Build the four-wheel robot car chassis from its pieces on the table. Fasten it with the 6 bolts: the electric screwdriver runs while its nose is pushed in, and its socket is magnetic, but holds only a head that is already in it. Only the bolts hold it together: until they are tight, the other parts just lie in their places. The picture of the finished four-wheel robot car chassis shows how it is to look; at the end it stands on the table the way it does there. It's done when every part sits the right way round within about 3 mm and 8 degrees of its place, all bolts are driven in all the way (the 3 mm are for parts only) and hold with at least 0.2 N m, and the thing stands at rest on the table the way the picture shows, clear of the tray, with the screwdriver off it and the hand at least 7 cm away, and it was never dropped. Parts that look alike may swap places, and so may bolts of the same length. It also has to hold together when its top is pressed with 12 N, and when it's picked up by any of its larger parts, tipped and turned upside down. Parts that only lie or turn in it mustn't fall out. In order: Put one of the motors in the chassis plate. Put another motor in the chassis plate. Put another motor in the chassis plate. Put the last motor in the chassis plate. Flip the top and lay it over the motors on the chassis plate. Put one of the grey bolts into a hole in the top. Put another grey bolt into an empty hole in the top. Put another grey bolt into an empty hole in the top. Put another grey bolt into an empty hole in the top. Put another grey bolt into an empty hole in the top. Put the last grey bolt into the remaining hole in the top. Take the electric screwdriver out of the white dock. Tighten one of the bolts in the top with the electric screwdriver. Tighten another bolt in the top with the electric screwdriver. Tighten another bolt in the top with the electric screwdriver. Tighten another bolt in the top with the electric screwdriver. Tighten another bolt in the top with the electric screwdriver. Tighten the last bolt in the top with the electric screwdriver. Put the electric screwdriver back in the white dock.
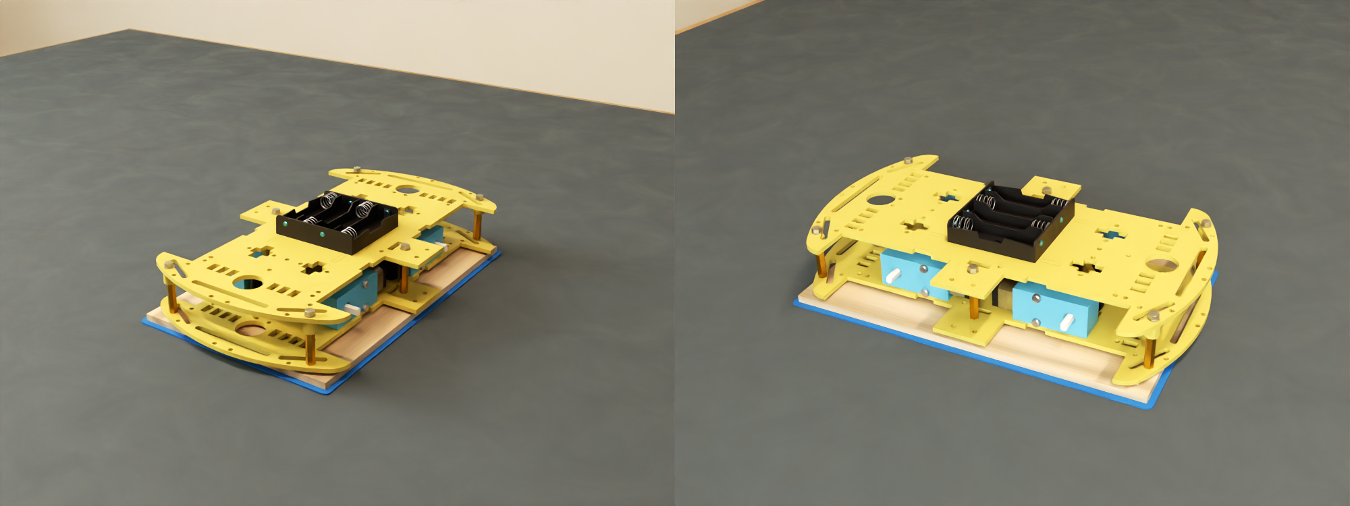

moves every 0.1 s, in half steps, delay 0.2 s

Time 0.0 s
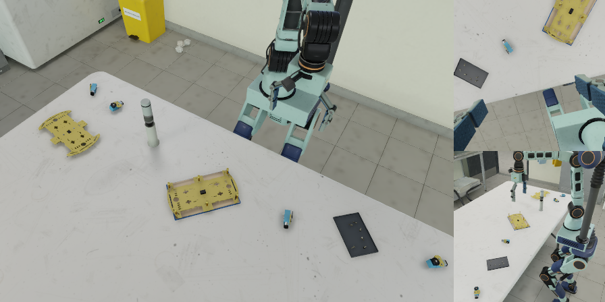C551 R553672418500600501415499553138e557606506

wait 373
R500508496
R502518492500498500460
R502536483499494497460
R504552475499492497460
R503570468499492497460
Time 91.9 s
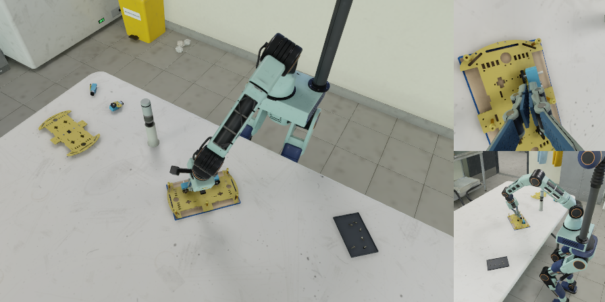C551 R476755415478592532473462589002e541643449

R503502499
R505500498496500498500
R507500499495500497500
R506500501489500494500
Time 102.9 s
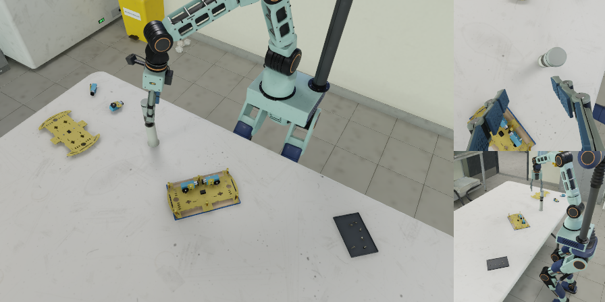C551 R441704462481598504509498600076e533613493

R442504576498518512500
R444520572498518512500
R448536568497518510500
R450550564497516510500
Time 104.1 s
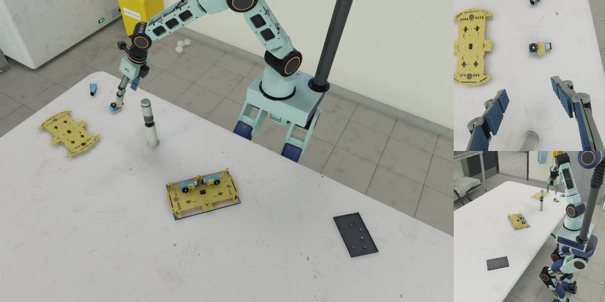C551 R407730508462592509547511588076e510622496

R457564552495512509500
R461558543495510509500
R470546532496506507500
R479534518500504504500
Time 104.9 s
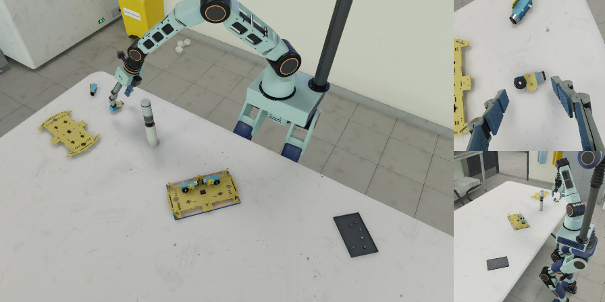C551 R394750522456589510555518581076e494634502

hold
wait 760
R499504502
R496510503
R491518504499500502500
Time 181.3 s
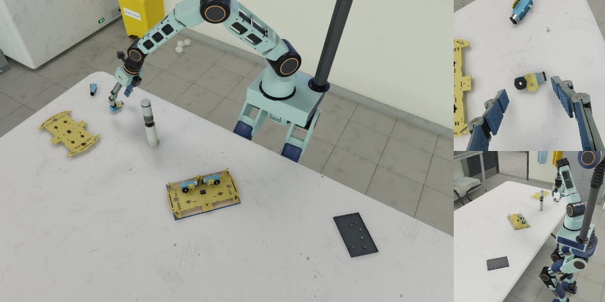C551 R394750522456589510555518581076e494634502

R486528506
R483536507
R484536505
R486526501499498502500
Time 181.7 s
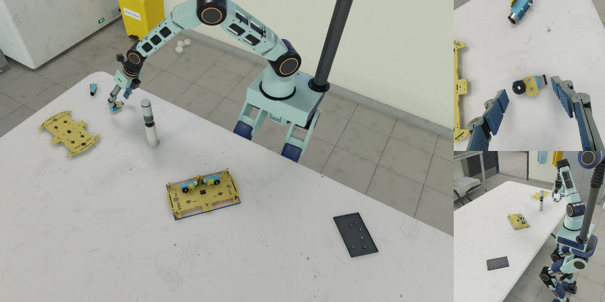C551 R391756524456589510555519581076e490638503

R493516501
R496508503
hold
hold
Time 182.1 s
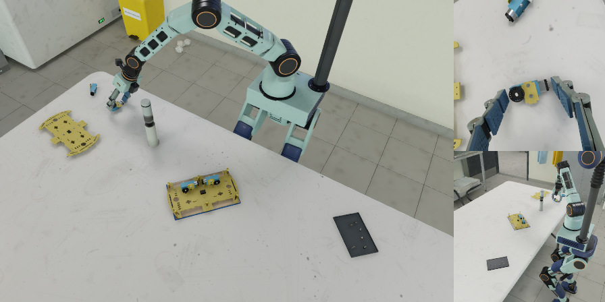C551 R389760524455589509555519582076e487641505

R500500500500500500476
hold
hold
hold
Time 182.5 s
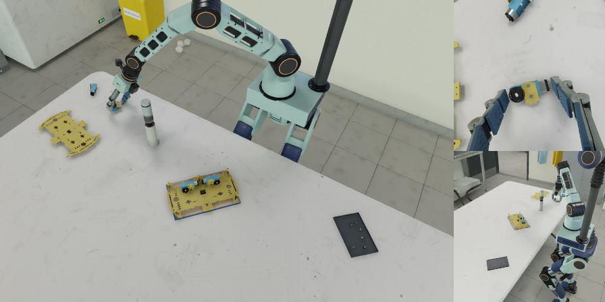C551 R389760524455589509555519582064e487641505

hold
hold
hold
hold
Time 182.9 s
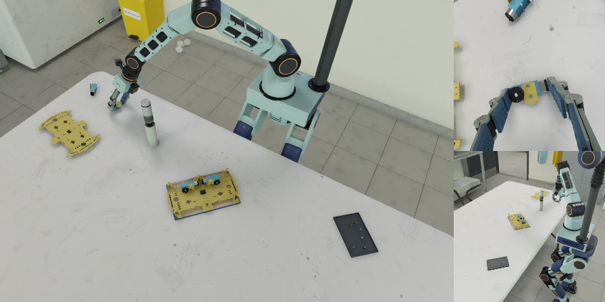C551 R389760524455589509555519582063e487641505

hold
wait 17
R500496500
R500490500498502499500
R501486498492504498500
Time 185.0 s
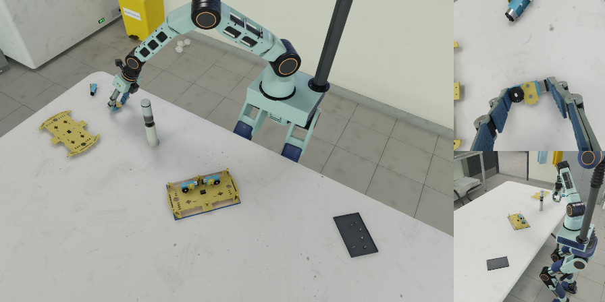C551 R389760524455589509555519582063e487641505

R505484496485506499500
R507486495475510496500
R508488493465512493500
R509490491457516491500
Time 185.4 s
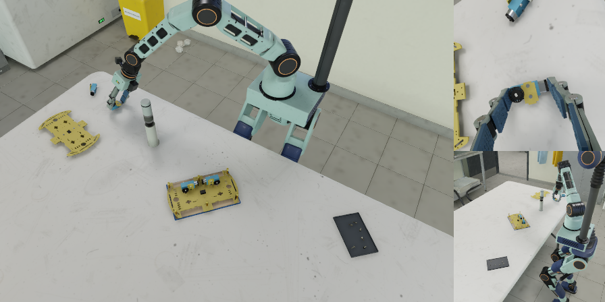C551 R390757523456590504558525578063e488639510

R512494490452518488500
R512496490451518486500e492512566
R512498490453518482500
R511498488454518480500
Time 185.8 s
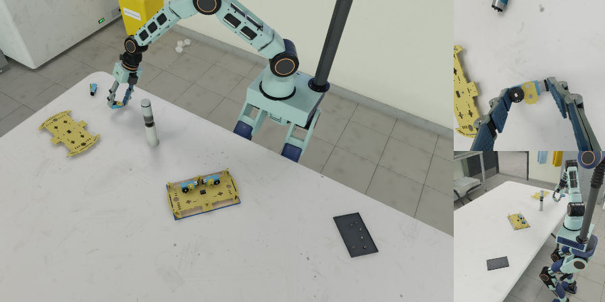C551 R392756522462591483568540562063e488638523

R512500490455518478500
R512502490454516476500
R512504490456516472500
R512506490457516470500
